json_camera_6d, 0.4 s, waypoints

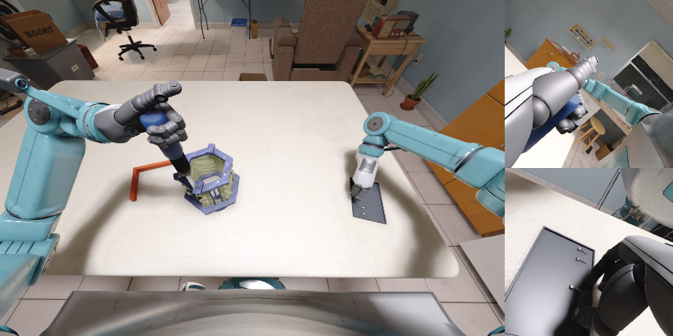R 351 81 568, 13 63 76, -51 70 -49, 4, tips 17 33 106, 18 61 108, 6 43 74. L -112 -26 228, 63 64 -43, -77 52 -36, 0, tips 67 -94 80, 22 -43 78, 5 -37 73. Base. Head 0 55. Camera 523, 0 -57 -82
{"right": {"position": [0.351, 0.081, 0.568], "rotation": [0.848, 0.325, -0.418, -0.512, 0.703, -0.493], "gripper": 0.004, "thumb": [0.017, 0.033, 0.106], "index": [0.018, 0.061, 0.108], "middle": [0.006, 0.043, 0.074]}, "left": {"position": [-0.112, -0.026, 0.228], "rotation": [0.010, -0.561, -0.828, -0.773, 0.521, -0.362], "gripper": 0.000, "thumb": [0.067, -0.094, 0.080], "index": [0.022, -0.043, 0.078], "middle": [0.005, -0.037, 0.073]}, "base": [0.000, 0.000, 0.000], "head": [0.002, 0.961]}

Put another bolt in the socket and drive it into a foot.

{"right": {"position": [0.351, 0.081, 0.569], "rotation": [0.848, 0.324, -0.419, -0.512, 0.703, -0.494], "gripper": 0.004, "thumb": [0.017, 0.033, 0.106], "index": [0.018, 0.061, 0.108], "middle": [0.006, 0.044, 0.074]}, "left": {"position": [-0.112, -0.023, 0.234], "rotation": [0.005, -0.585, -0.811, -0.775, 0.511, -0.372], "gripper": 0.000, "thumb": [0.064, -0.096, 0.080], "index": [0.023, -0.043, 0.072], "middle": [0.005, -0.040, 0.067]}, "base": [0.000, 0.000, 0.000], "head": [0.002, 0.961]}
